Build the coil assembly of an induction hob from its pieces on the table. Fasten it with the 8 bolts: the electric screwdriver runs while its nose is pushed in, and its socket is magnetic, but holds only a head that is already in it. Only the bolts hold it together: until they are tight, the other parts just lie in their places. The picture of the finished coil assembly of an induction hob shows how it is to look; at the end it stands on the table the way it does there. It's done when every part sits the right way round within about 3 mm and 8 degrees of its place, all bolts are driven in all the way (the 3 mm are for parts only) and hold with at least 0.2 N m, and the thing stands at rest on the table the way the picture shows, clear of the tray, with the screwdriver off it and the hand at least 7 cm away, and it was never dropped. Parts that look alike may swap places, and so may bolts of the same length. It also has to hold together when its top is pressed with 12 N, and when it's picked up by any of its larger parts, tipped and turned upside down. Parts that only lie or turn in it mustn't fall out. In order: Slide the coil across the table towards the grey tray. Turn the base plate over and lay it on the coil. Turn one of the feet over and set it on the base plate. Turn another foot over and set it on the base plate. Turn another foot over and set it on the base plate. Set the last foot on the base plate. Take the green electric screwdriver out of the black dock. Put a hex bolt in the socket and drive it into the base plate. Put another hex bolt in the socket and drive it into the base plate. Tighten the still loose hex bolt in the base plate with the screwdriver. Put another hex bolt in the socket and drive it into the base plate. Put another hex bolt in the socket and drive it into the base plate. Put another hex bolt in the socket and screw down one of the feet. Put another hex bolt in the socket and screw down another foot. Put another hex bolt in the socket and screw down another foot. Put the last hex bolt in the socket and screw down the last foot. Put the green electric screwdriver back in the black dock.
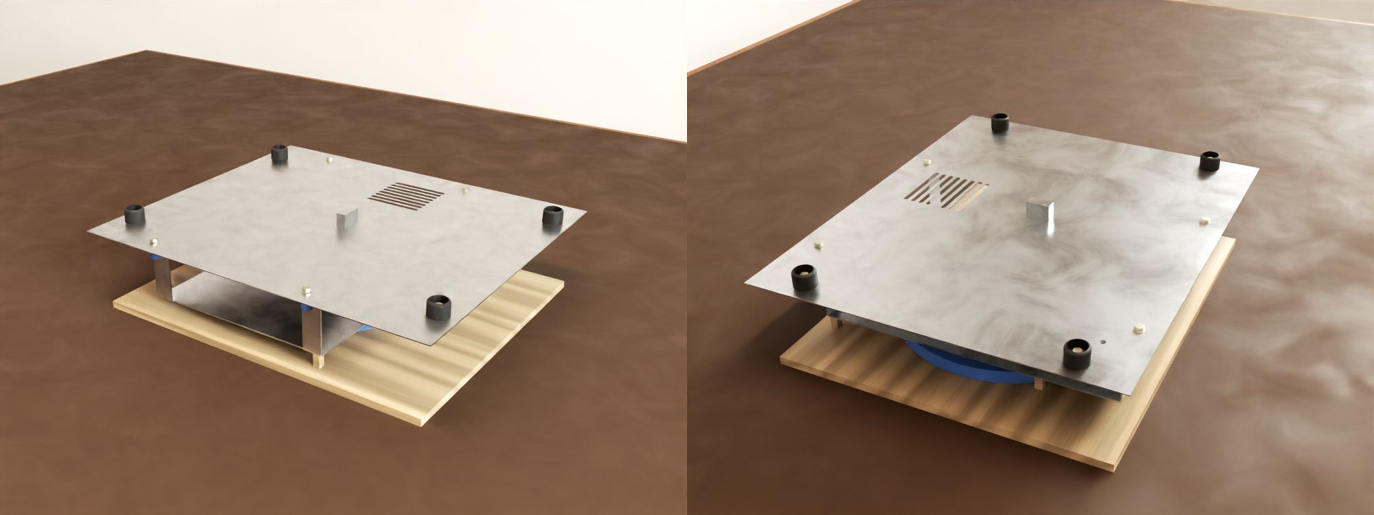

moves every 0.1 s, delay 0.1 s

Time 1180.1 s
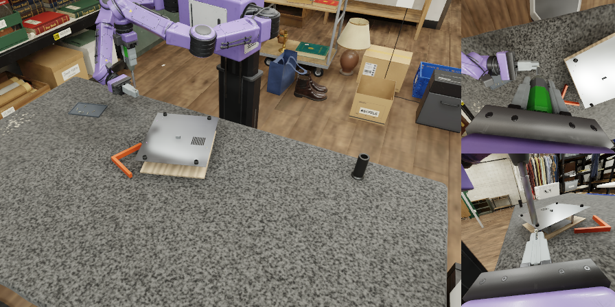C541 R404702576580510441441499419002e368636665 L404666576500600501569500427033e480629544

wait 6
R501500500500500500509
hold
hold
hold
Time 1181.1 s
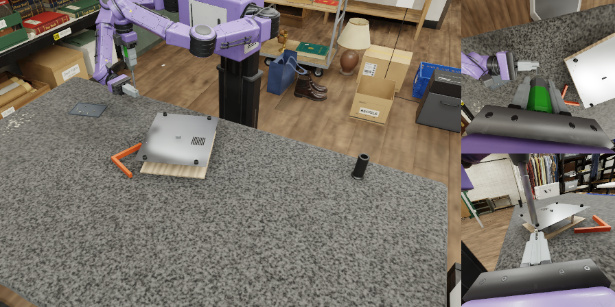C541 R404702576580510441441499419002e368636665 L404666576500600501569500427033e480629544

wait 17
L500500500
L500502501501500499500
L500504501
L500505501
R500499500 L499504500
L500503500
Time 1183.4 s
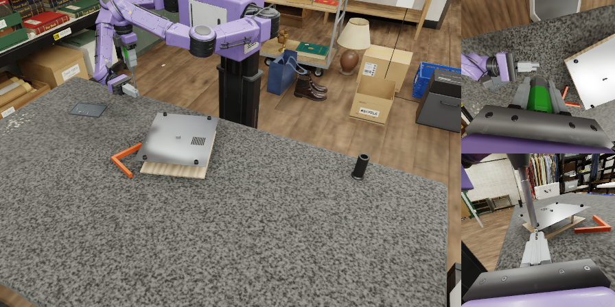C541 R404702576580510441441499419002e368636665 L404668576501600501569500427033e480629545

L500502500
L501503500
L501503501
hold
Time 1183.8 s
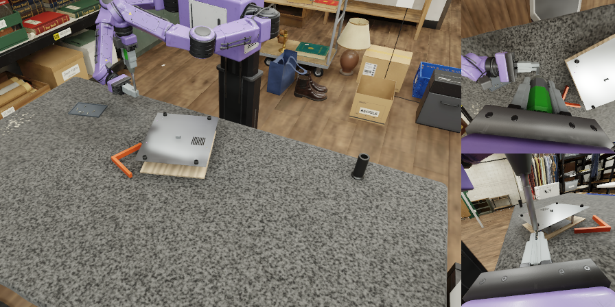C541 R404702576580510441441499419002e368636665 L404669576501600501569500427033e480630545

L501502501
hold
L501503500
L501503500
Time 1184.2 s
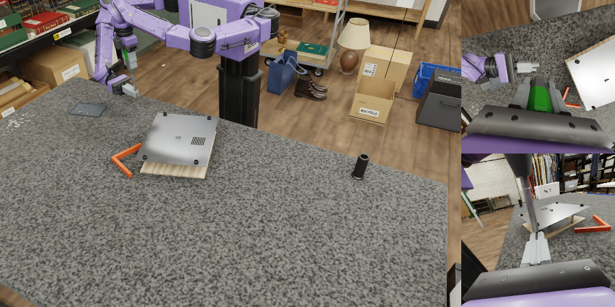C541 R404702576580510441441499419003e368636665 L404670577501600501569500427033e480630545

R501499500500500500509 L501503500
L500503501
L500503500
R500498500499500499500 L500503500
